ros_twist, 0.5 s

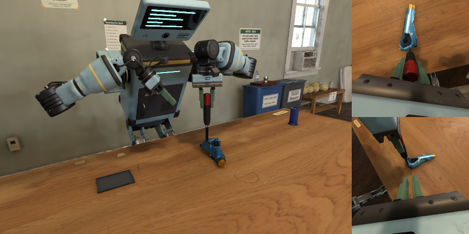R 443 -102 975, 27 58 -77, 91 -42 0, 12. L 487 29 950, 1 0 -100, -50 -87 0, 28. Base. Camera 1115 -438 1143, -85 44 -29, 47 88 -5

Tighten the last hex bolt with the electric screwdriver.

right_twist: {linear: {x: 0.000, y: 0.000, z: 0.000}, angular: {x: 0.00, y: 0.00, z: 0.00}}
right_gripper: {position: 0.012}
left_twist: {linear: {x: 0.012, y: -0.006, z: 0.041}, angular: {x: 0.00, y: 0.00, z: 0.00}}
left_gripper: {position: 0.001}
cmd_vel: {linear: {x: 0.000, y: 0.000}, angular: {z: 0.000}}
